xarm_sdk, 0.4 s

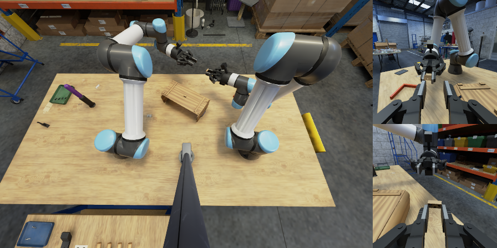R 527 -150 202, 57 79 -22, 81 -58 3, 21. L 583 -30 240, -57 -82 0, -82 57 -1, 30. Camera -103 0 839, 38 0 -93, 1 -100 0
right.set_servo_cartesian([526.6, -150.0, 201.7, 172.1, -77.0, 62.3])
right.set_gripper_position(209)
left.set_servo_cartesian([583.0, -30.5, 239.7, -103.1, -89.4, 158.5])
left.set_gripper_position(301)

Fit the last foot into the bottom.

right.set_servo_cartesian([544.4, -93.1, 212.8, 162.5, -88.9, 72.7])
right.set_gripper_position(3)
left.set_servo_cartesian([583.2, -30.1, 239.7, -98.9, -89.4, 154.3])
